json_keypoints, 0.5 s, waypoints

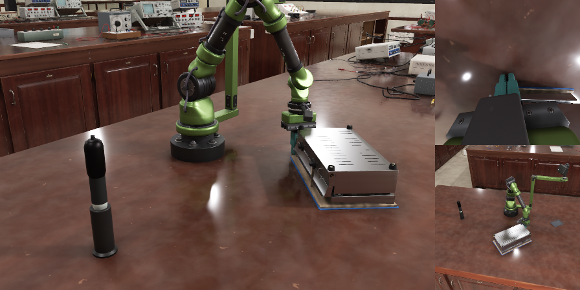R 252 182 13, 4 -3 -100, 58 82 0, 6. Camera 789 -906 479, -58 74 -35, 79 62 0
{"arm": {"points": [246.8, 185.1, 132.6, 244.3, 170.8, 12.7, 259.5, 192.4, 12.8]}}

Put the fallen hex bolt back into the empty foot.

{"arm": {"points": [236.8, 192.7, 138.6, 234.4, 178.5, 18.8, 249.4, 199.7, 18.8]}}
